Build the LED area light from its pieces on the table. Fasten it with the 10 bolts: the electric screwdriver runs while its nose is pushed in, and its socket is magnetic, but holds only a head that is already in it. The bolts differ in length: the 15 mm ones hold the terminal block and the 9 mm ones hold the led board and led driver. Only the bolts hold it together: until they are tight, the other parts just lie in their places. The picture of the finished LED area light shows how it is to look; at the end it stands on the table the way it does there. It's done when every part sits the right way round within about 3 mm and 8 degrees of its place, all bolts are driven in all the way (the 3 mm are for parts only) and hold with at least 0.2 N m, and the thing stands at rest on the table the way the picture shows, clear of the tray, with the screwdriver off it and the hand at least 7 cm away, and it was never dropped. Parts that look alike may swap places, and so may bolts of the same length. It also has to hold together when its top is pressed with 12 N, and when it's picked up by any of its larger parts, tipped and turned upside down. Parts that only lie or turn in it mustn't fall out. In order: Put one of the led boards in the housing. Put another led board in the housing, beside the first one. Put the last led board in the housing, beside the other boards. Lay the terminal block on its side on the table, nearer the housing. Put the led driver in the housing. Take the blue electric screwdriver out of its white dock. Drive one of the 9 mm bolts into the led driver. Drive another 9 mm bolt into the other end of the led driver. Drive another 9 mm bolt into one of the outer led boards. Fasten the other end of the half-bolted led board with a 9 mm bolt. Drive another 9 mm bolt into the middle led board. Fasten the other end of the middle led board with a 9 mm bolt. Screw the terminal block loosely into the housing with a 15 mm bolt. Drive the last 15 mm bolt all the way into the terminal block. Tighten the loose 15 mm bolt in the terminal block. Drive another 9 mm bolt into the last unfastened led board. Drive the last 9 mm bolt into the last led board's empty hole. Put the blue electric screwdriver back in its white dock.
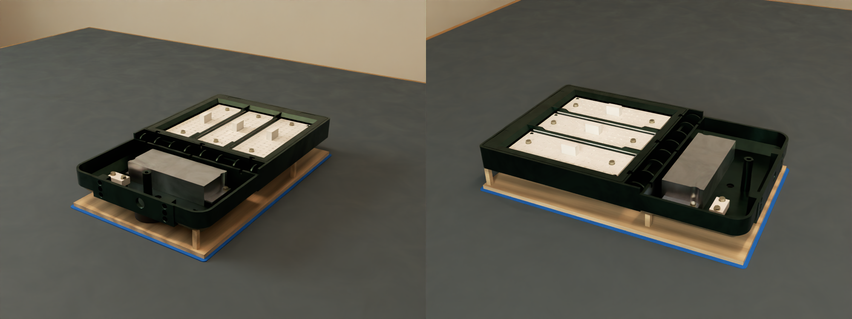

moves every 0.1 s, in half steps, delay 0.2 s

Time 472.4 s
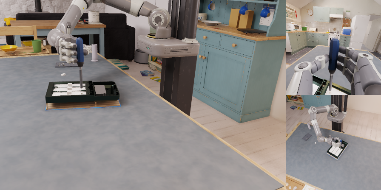C522 R435565521556500417417498444021t500477675i530522677m500521677r470520677e434506652

R462504534538510480500
R458510540542512479500
R458512546544514480500
R456514549544516480500
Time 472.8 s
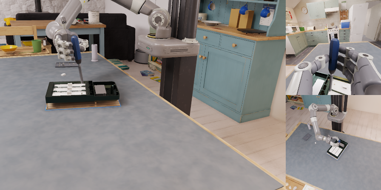C522 R429566527551514415415520452021t500477675i530522677m500521677r470520677e440493651

R454514554542518479500
R451516559542522479500
R450518563542522481500
R448516568543524483500
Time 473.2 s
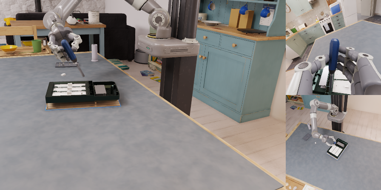C522 R419569539544534417415547474021t500477675i530522677m500521677r470520677e447482648

R445514573541526483500
R445514580539528484500
R448518583539530484500i500492498
R450520582537530485500
